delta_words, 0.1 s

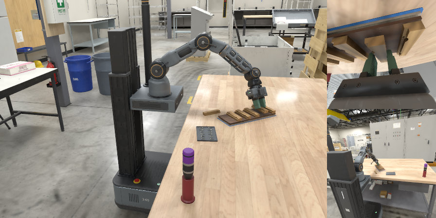R 536 565 1372, 18 87 -46, 93 0 38, 27. Base. Camera 616, -1 38 92, 100 3 0

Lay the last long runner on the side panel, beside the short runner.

R down 6 near 1 close 27 B500500500
